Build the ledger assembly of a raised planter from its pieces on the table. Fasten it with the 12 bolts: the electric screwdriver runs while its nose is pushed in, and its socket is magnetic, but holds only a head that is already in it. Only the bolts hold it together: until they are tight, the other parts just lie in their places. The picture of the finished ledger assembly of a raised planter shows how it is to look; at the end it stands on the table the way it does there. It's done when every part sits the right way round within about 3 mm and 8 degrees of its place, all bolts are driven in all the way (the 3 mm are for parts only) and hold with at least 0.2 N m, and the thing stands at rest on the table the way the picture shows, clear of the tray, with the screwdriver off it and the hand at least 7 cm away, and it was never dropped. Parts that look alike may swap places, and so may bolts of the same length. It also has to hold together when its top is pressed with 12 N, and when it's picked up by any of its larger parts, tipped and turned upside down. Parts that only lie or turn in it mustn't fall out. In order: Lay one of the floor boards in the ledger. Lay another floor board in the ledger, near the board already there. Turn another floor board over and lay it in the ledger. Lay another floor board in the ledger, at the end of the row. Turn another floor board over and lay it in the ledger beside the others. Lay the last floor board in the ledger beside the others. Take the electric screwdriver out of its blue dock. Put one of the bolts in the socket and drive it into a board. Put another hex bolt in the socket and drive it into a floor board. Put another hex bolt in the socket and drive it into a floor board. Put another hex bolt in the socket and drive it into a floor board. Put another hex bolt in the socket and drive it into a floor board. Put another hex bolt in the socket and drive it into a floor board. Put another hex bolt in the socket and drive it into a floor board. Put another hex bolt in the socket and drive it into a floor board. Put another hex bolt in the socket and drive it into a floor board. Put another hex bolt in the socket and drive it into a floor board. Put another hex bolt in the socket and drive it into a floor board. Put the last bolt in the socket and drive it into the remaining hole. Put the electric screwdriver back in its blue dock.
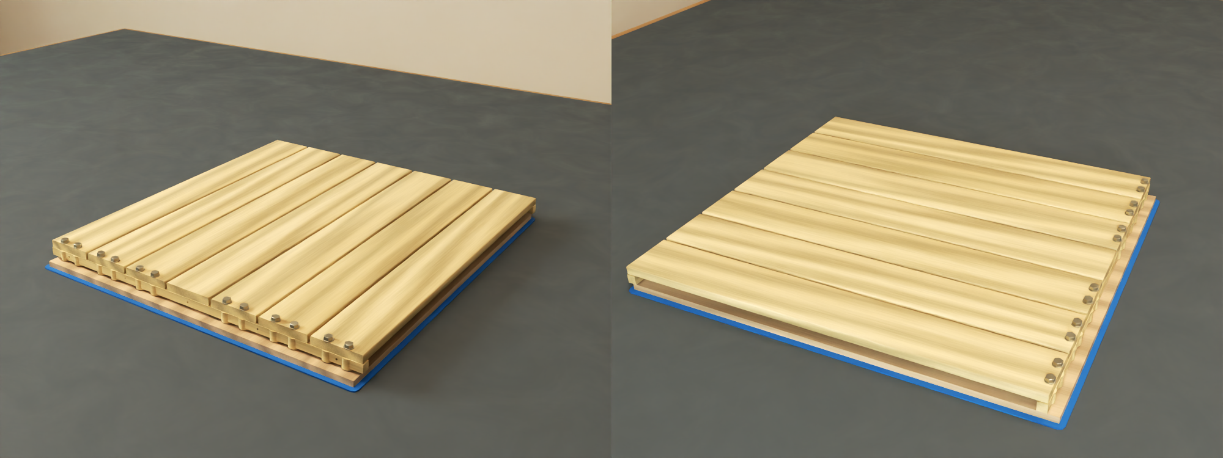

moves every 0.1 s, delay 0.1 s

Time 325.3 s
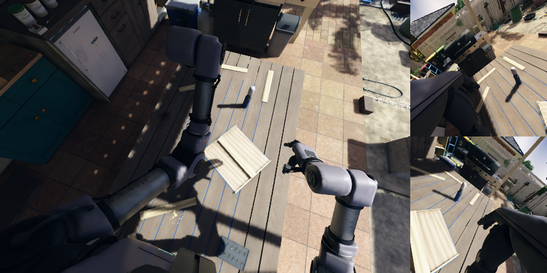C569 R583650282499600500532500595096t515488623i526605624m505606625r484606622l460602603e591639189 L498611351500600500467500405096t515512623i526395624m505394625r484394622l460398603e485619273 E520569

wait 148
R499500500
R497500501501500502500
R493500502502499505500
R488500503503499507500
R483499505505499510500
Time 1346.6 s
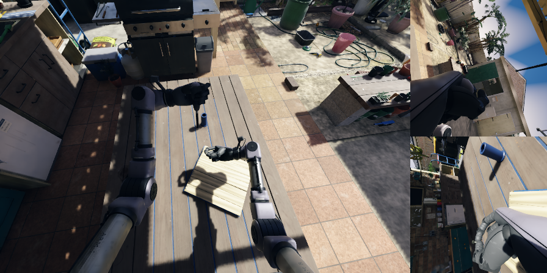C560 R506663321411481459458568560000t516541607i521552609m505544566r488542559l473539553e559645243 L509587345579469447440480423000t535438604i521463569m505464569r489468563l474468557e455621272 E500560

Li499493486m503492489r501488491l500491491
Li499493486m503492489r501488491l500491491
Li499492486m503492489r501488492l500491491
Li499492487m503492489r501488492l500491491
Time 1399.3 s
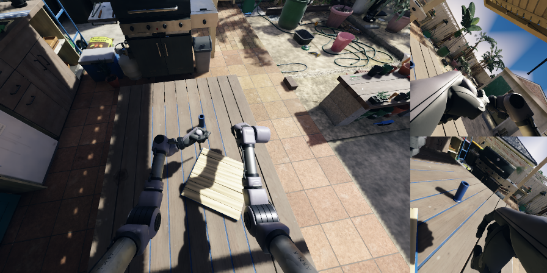C560 R547680345497600502475498597006t515532608i522561610m505544574r489540566l473537559e546641242 L504647328593490465465507406000t535437604i521463569m505464569r489468563l474468557e447642242 E500560

R534493462500518502500 L464473482i498493487m503492489r501488492l500491491
R534493461500518502500 L465473483500500499500i498493487m503492489r501488492l500491491
R532494461499518502500 L466475485i498492487m503492489r501488492l500491491
R529494460499519502500 L469477487i498493487m503492489r501488492l500491491
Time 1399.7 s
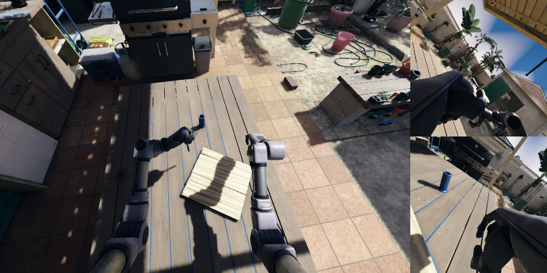C560 R560677330494600503498497600006t515532608i522561610m505544574r489540566l473537559e551648229 L490637321593490465466507406000t535437604i521463569m505464569r489468563l474468557e438646234 E500560

R528495459499519501500 L474481488i498493487m503492489r501488492l500491491
R527497458498518501500 L485489493i498493487m503492489r501488492l500491491
R526498458498518501500 Li498493487m503492489r501488492l500491491
R524499459498519501500 Li498493487m503492489r501488492l500491491
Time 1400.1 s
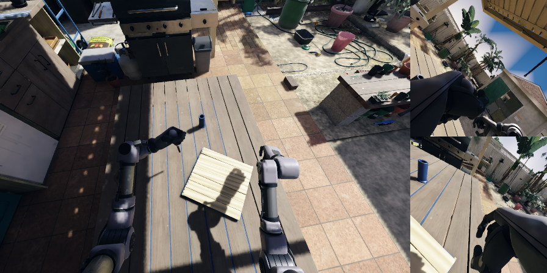C560 R572675311493600504526499596006t515532608i522561610m505544574r489540566l473537559e557652213 L481630317593489465466507406000t535437604i521463569m505464569r489468563l474468557e427646229 E500560

R521500459498518501500 L501500500i498493487m503492489r501488492l500491491
R519501458498518500500 Li498493487m503492489r501488492l500491491
R518501457498519500500 Li498493487m503492489r501488492l500491491
R516501458498519500500 Li498493487m503492489r501488492l500491491
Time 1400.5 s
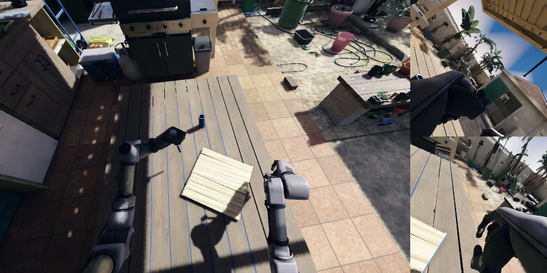C560 R582674290493600503555501583006t515532608i522561610m505544574r489540566l473537559e562653192 L481630317593489465466507406000t535437603i521463569m505464569r489468563l474468557e427646229 E500560

R514502459498518500500 Li498493487m503492489r501488492l500491491
R513503457498518499500 Li498493487m503492489r501488492l500491491
R512504456498518499500 Li498493487m503492489r501488491l500491491
R510506456498519499500 Li498493487m503492489r501488491l500491491
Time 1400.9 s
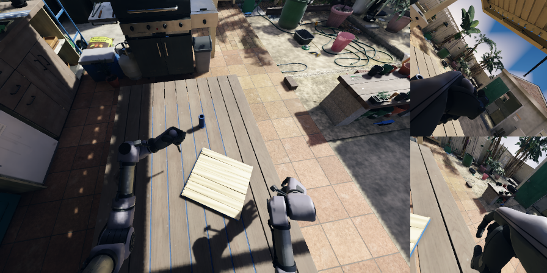C560 R588675271494600503576503565006t515532608i522561610m505544574r489540566l473537559e563650176 L481630317593489465466507406000t535437603i521463569m505464569r489468563l474468557e427646229 E500560

R508506457498518499500 Li498493487m503492490r501488492l500491491
R506507457498518499500 Li498492487m503492490r501488492l500491491
R506508456498518499500 Li498492487m503492490r501488492l500491491
R506507455498519499500 Li498493487m503492490r501488492l500491491
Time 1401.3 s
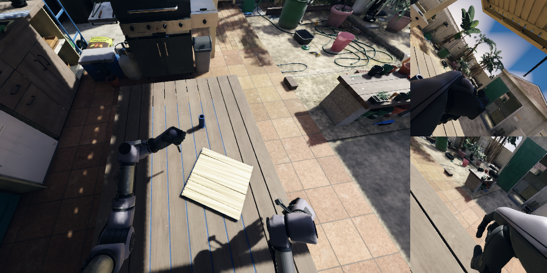C560 R592678252496600502591503541006t515532608i522561610m505544574r489540566l473537559e560645161 L481630317593489465466507406000t535437603i521463569m505464569r489468563l474468557e427646229 E500560

R506506455498518499500 Li498493487m503492490r501488492l500491491
R505507455498518499500 Li498493487m503492489r501488492l500491491
R504507456499518499500 Li498493487m503492489r501488492l500491491
R503505462499516498500 Li498493487m503492489r501488492l500491491
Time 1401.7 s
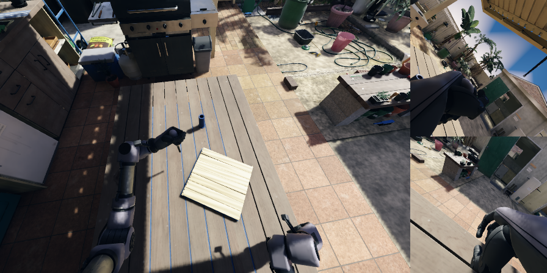C560 R594681234498600501598502517006t515532608i522561610m505544574r489540566l473537559e559639150 L481631317593489465466507406000t535437603i521463569m505464569r489468563l474468557e427646229 E500560

R503503468498514499500 Li498493487m503492490r501488492l500491491
R502501481499509499500 Li498493487m503492490r501488492l500491491
Li498493487m503492490r501488492l500491491
Li498493487m503492490r501488492l500491491
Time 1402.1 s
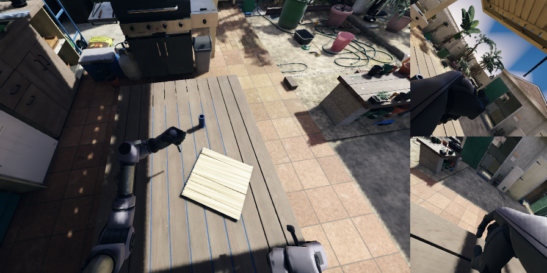C560 R595681223500600500600500500006t515532608i522561610m505544574r489540566l473537559e557632142 L481631317593489465466507406000t535437603i521463569m505464569r489468563l474468557e427646229 E500560

R500501501 Li498493487m503492489r501488492l500491491
Li498493487m503492489r501488492l500491491
R500500500 Li498493487m503492489r501488492l500491491
Li498493487m503492490r501488492l500491491 B496502503
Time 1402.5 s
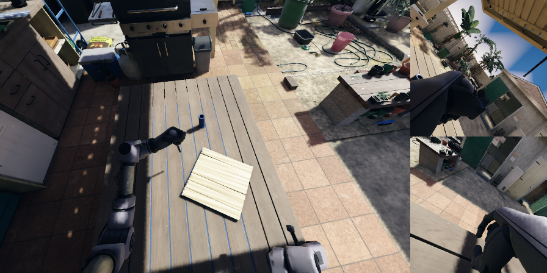C560 R595682223500600500600500501006t515532608i522561610m505544574r489540566l473537559e557633142 L481630317593489465466507406000t535437603i521463569m505464569r489468563l474468557e427646229 E500560

Li498493487m503492490r501488492l500491491 B487504510
Li498493487m503492490r501488492l500491491 B477507518
Li498493487m503492489r501488492l500491491 B467511525
Li498493487m503492489r501488492l500491491 B459514532
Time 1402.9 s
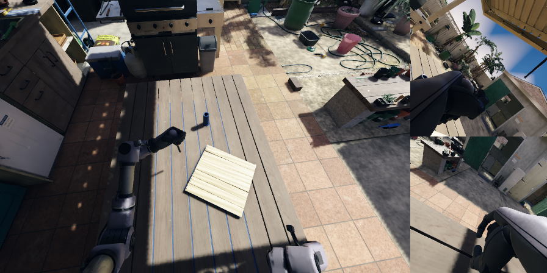C560 R594682229500600500600500503006t515532608i522561610m505544574r489540566l473537559e558633148 L478631321594489467468508406000t535437603i521463569m505464569r489468563l474468557e427647234 E500560

Li498493487m503492489r501488492l500491491 B452515537
Li498492487m503492490r501488492l500491491 B446517542
Li498492487m503492490r501488492l500491491 B442518544
Li498493487m503492490r501488492l500491491 B438519548
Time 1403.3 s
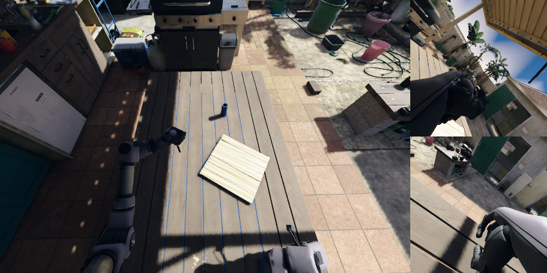C560 R593683227500600500600500503006t515532608i522561610m505544574r489540566l473537559e558634147 L477632318594489468468507405000t535437603i521463569m505464569r489468563l474468557e427647233 E500560

Li498493487m503492490r501488492l500491491 B437518549
Li498493487m503492490r501488492l500491491 B436518549
Li498493487m503492489r501488492l500491491 B438518548
Li498493487m503492489r501488492l500491491 B442518545
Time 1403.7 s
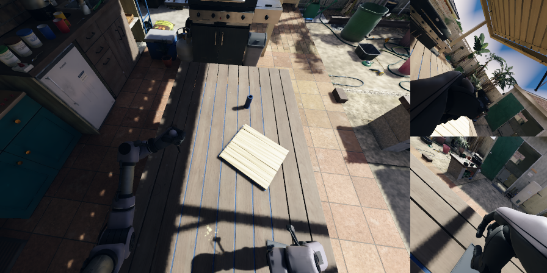C560 R592681230500600499600500504006t515532608i522561610m505544574r489540566l473537559e557632148 L474630319594489469469507405000t535437603i521463569m505464569r489468563l474468557e424645230 E500560

Li498493487m503492490r501488492l500491491 B446517542
Li498493487m503492490r501488492l500491491 B452515537
Li498493487m503492490r501488492l500491491 B459513532
Li498493487m503492490r501488492l500491491 B468510525
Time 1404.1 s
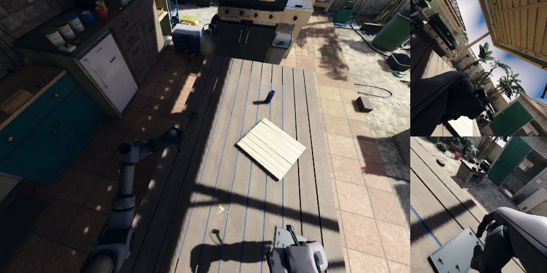C560 R595682226500600500600500502006t515532608i522561610m505544574r489540566l473537559e558633145 L479631319594489467467507406000t535437603i521463569m505464569r489468563l474468557e427646230 E500560

Li498493487m503492490r501488492l500491491 B476508519
Li498493487m503492490r501488492l500491491 B486505511
Li498493487m503492489r501488492l500491491
Li498493487m503492489r501488492l500491491
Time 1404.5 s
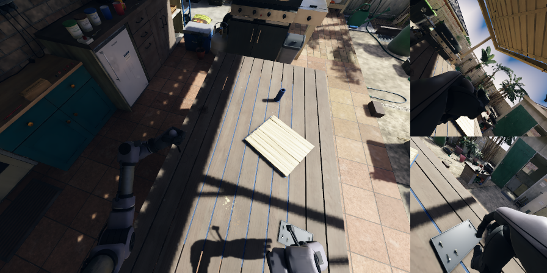C560 R598683230500600500600500502006t515532608i522561610m505544574r489540566l473537559e562634149 L482632322594489467468507406000t535437603i521463569m505464569r489468563l474468557e431648234 E500560

Li498493487m503492490r501488492l500491491
Li498493487m503492490r501488492l500491491
Li498492487m503492490r501488492l500491491
Li498492487m503492490r501488492l500491491
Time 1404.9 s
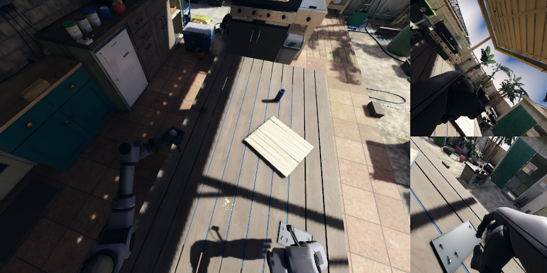C560 R598683230500600500600500502006t515532608i522561610m505544574r489540566l473537559e562634148 L482632322594489467467507406000t535437603i521463569m505464569r489468563l474468557e431648233 E500560

Li498493487m503492490r501488492l500491491
Li498493487m503492490r501488492l500491491
Li498493487m503492489r501488492l500491491
Li498493487m503492489r501488492l500491491
Li498493487m503492489r501488492l500491491
R500505500 Li498493487m503492490r501488492l500491491
R499518501 Li498493487m503492490r501488492l500491492
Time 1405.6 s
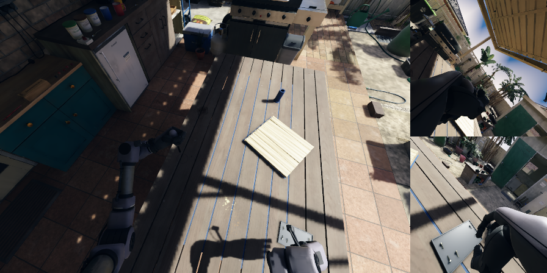C560 R598683230500600500600500502006t515532608i522561610m505544574r489540566l473537559e562634148 L483632322594489467467507406000t535437603i521463569m505464569r489468563l474468557e431648233 E500560

R497530503 Li498493487m503492490r501488492l500491492
R496537504 Li498493487m503492490r501488492l500491491
R496538504 Li498493487m503492489r501488491l500491491
R496532502 Li498493487m503492489r501488491l500491491
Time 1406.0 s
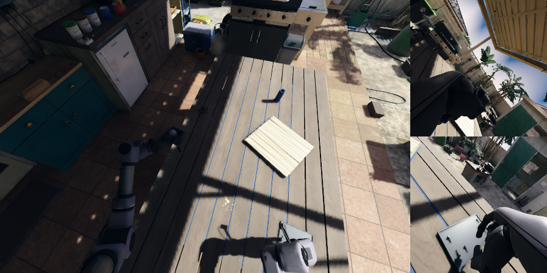C560 R597697231500600500600500502006t515532608i522561610m505544574r489540566l473537559e560636150 L482632322594489467467507406000t535437603i521463569m505464569r489468563l474468558e431648233 E500560

R498523501 Li498493487m503492489r501488491l500491491
R499512500 Li498493487m503492490r501488492l500491491
Li498492487m503492490r501488492l500491491
R500499500500499501500 Li498492487m503492490r501488492l500491491
